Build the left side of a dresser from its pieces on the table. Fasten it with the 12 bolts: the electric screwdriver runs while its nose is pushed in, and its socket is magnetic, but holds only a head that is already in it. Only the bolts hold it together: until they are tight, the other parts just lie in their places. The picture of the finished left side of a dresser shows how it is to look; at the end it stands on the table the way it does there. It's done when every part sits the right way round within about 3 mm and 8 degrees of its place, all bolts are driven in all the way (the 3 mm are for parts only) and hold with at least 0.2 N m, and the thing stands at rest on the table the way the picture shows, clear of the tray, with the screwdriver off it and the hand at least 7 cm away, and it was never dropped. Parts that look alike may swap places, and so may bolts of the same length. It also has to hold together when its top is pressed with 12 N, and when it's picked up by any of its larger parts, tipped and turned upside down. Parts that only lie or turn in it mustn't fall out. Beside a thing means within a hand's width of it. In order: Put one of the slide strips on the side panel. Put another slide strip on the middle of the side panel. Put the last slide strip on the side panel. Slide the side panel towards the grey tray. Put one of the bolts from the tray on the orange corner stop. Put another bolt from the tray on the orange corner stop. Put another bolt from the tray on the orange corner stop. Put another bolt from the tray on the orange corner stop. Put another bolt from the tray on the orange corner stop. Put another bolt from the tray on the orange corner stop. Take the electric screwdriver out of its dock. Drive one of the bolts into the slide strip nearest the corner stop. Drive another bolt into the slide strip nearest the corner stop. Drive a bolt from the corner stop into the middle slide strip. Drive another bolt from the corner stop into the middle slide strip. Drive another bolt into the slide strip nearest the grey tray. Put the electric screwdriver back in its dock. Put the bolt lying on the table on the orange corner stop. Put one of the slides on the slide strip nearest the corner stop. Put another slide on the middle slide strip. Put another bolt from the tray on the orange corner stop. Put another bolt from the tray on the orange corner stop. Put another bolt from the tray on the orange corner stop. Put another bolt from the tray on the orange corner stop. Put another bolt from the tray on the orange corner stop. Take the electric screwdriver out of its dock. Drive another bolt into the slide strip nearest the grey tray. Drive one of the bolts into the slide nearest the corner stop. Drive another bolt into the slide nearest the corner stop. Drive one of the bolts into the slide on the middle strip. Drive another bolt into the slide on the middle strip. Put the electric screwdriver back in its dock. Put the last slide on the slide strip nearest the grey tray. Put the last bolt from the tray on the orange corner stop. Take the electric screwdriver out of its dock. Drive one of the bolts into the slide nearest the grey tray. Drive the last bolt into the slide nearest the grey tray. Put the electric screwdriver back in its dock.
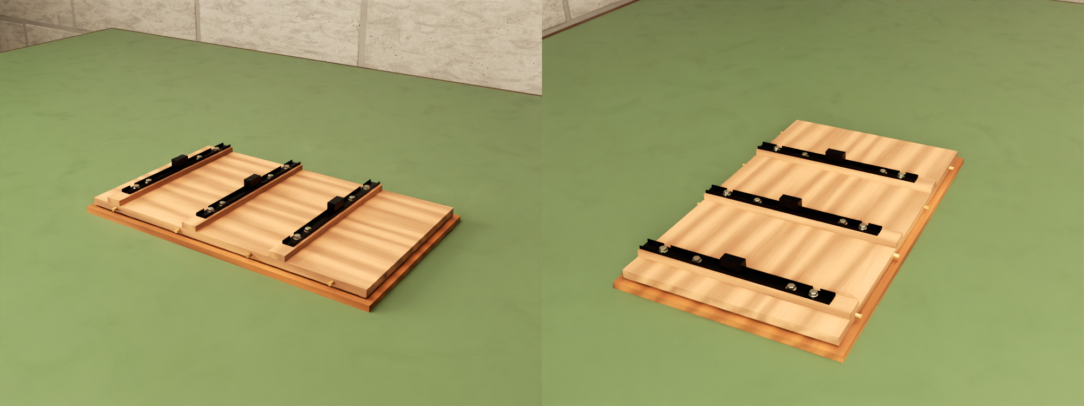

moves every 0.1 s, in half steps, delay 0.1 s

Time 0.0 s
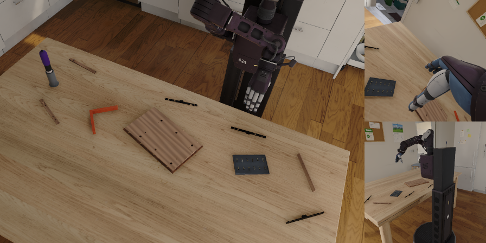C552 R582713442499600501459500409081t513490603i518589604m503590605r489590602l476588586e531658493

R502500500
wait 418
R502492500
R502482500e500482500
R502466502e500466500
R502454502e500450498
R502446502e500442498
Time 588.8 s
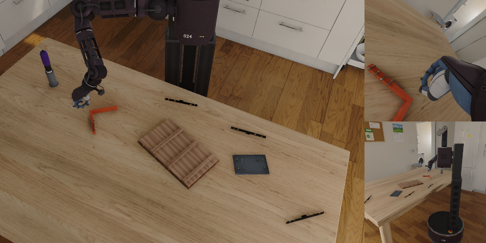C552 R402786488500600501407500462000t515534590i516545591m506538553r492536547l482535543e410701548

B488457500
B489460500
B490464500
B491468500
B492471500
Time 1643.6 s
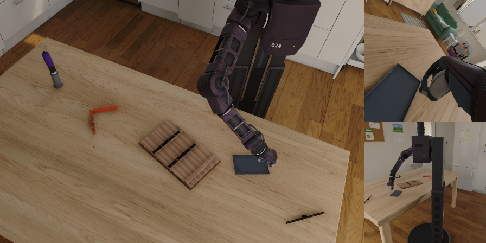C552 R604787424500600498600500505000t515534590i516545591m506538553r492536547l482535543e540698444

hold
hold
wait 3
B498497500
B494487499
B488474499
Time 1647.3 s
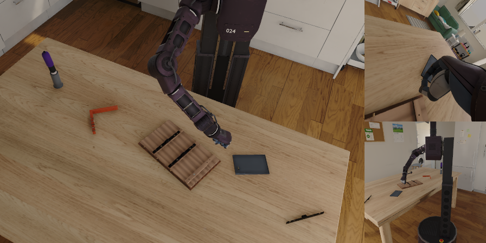C552 R559787444499600499600501506000t515534590i516545591m506538553r492536547l482535543e495698465

R449500516504482502500
R446500518504482502500
R447500516504482502500
R447502516504480502500
R449504516504480504500
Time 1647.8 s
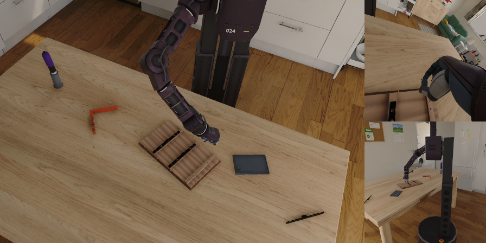C552 R546787447498600502598502521000t515534590i516545591m506538553r492536547l482535543e487698469

R449504516506480504500
R449502516506482504500
R447500514504482502500
R449500516504482504500t500502499
R448502518504480504500i501495496
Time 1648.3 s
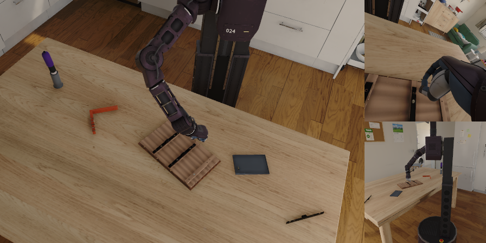C552 R532788451495600505593503537000t515534590i516545591m506538553r492536547l482535543e483698472

R448502518504480504500
R448500518504482504500
R448500518504482504500
R449502516502480504500
R449502516502480504500
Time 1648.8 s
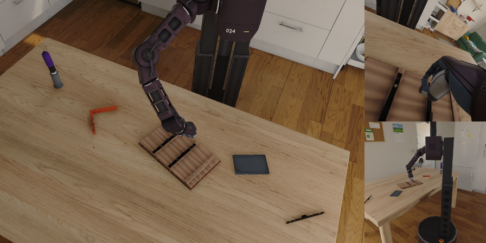C552 R519788455491599507586505551000t515533590i516544591m506538553r492536547l482535543e479697475

R447502514502482504500
R449500514504482504500
R449500514504482506500
R449500514504482506500
R449502516502480506500
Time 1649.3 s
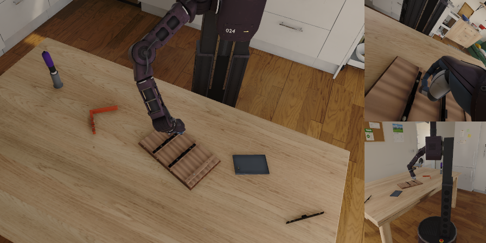C552 R506789459487599507577506564000t515533590i516544591m506538553r492536547l482535543e476696477

R451502516502480504500
R451502516502480504500
R451500516502482504500
R448502518502482506500
R448500518502482506500
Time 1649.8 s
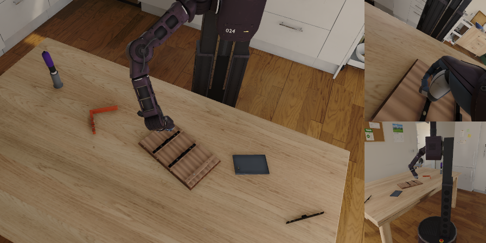C552 R493789462482598506565507576000t515533590i516544591m506538553r492536547l482535543e474695479

R448500518502482506500
R446498518502482504500
R446500518502480504500
R448502520502480506500
R450502518500480506500
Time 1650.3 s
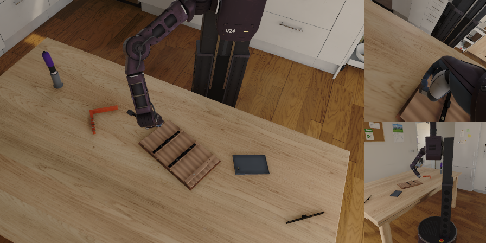C552 R480789466478597504552509585000t515533590i516544591m506538553r492536547l482535543e471694482

R453502516500482506500
R451502514500482506500
R451502516502482506500
R451500516500482504500t500503500
R451500516500482504500e491492507
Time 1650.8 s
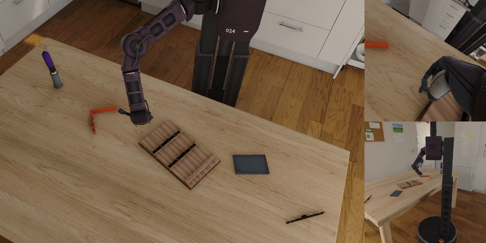C552 R467790470473596500538510592000t515533590i516544591m506538553r492536547l482535543e469694485

R448500518500482506500
R449500516500480506500
R448502518500480506500
R448502520500482506500e486504523
R448500520500482506500
